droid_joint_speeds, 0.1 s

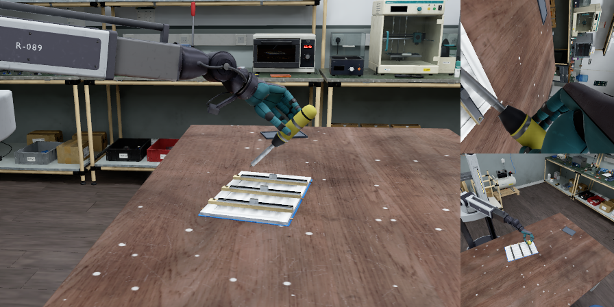R joints -30 82 117 -6 -26 -56, 723 359 910, 70 -24 -67, 30 95 -3, 28, tips 16 21 122, 22 64 123, 4 65 122, -12 64 120, -27 61 108. Torso joints 645. Base. Camera 715 -830 1165, -11 96 -26, 99 11 0

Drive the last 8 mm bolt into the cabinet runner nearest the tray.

[-0.05, -0.12, -0.020, -0.33, 0.15, 0.17, 0.86, 0.000, 0.000, 0.000, 0.000, 0.000, 0.000, 0.000, 0.000, 0.000, 0.000, 0.000, 0.000, 0.000, 0.000, 0.000, 0.000, 0.000, 0.000, 0.00]
